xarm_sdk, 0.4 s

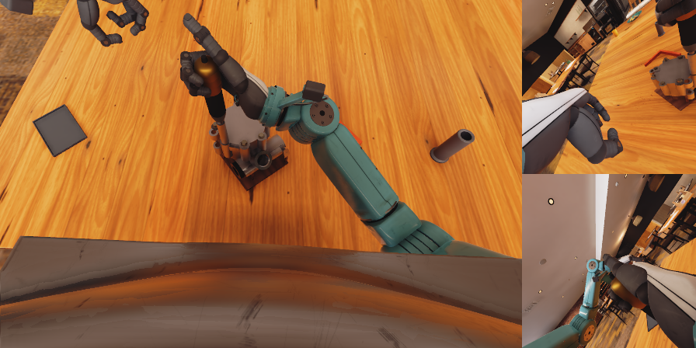R 364 135 334, -50 82 28, 87 49 12, 0, tips 68 94 79, 21 40 84, 5 32 73. L 541 278 259, 1 0 -100, -66 75 0, 8, tips 18 -30 107, 18 -64 108, 7 -43 74. Base. Head 3 66. Camera 121 3 595, 40 2 -92, 4 -100 0
right.set_servo_cartesian([363.5, 134.7, 334.0, 23.2, -72.5, -82.9])
right.set_gripper_position(0)
right.move_thumb(68.0, 94.0, 78.9)
right.move_index(21.4, 40.0, 83.7)
right.move_middle(5.0, 32.3, 73.3)
left.set_servo_cartesian([541.0, 278.2, 258.8, -179.8, 0.4, -138.8])
left.set_gripper_position(73)
left.move_thumb(17.9, -30.3, 106.6)
left.move_index(17.9, -63.8, 107.7)
left.move_middle(6.6, -43.2, 74.3)
base.move(0.0, 0.0, 0.0)
head.move(2.5, 66.4)

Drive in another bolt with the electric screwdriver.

right.set_servo_cartesian([371.3, 124.6, 357.9, 22.1, -72.3, -81.7])
right.move_thumb(64.4, 95.9, 79.7)
right.move_index(21.7, 39.6, 75.5)
right.move_middle(5.0, 34.2, 65.2)
left.set_servo_cartesian([541.3, 278.2, 258.6, -179.8, 0.3, -138.8])
left.move_thumb(17.9, -30.0, 105.8)
left.move_index(17.9, -63.7, 107.6)
left.move_middle(6.6, -43.2, 74.4)
